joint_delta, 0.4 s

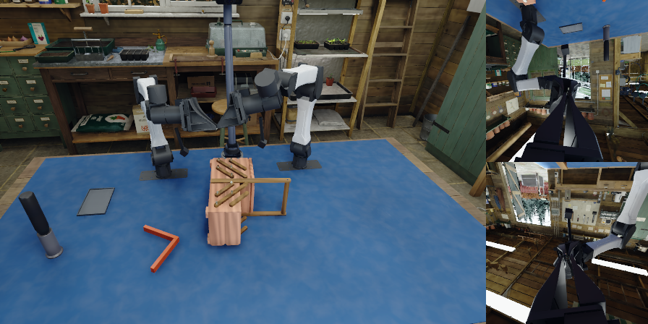R joints 16 -44 140 -19 33 -4, 274 -93 320, 28 95 12, -92 30 -25, 14. L joints 42 2 81 39 32 -44, 280 -70 328, -23 -93 -29, 92 -30 25, 6. Camera 1113 -134 744, -82 14 -55, 15 99 2

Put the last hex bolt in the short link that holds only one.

R495496501499494500503 L500500500500500500494
